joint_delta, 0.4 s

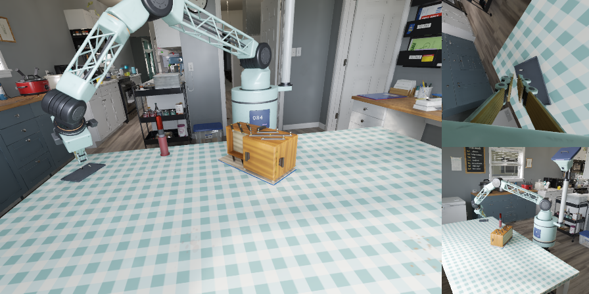R joints 51 67 70 -51 60 32, 449 -883 71, -56 -37 -74, 55 50 -67, 13. Torso joints 155. Base. Camera 1327 -337 430, -92 7 -39, 10 99 -6

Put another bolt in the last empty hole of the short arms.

R480521511412525305501 B500500500
